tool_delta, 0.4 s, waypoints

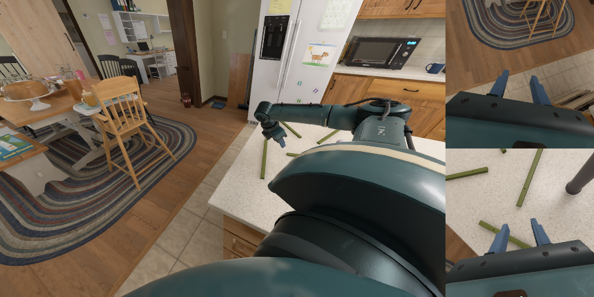R 263 410 560, 53 82 23, 36 3 -93, 45. L -496 264 84, -35 77 54, 84 0 54, 45. Base. Head -43 39. Camera 524, 0 63 78, 100 0 0

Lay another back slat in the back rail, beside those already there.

R554506580467499544500 L500500500500500500499 B500500500 E501500
